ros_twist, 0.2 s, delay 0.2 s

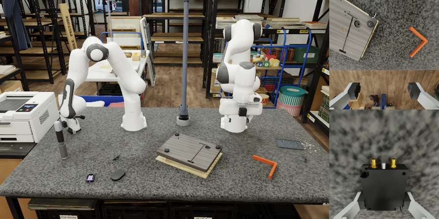R 149 -779 14, -1 0 -100, 67 74 0, 54. L 503 247 301, 1 0 -100, 0 100 0, 80. Camera 1585 -92 879, -90 -3 -44, -3 100 0

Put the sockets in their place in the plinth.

right_twist: {linear: {x: 0.004, y: -0.002, z: 0.132}, angular: {x: 0.00, y: 0.00, z: 0.00}}
right_gripper: {position: 0.044}
left_twist: {linear: {x: -0.016, y: 0.109, z: 0.018}, angular: {x: 0.00, y: 0.00, z: 0.04}}
left_gripper: {position: 0.080}
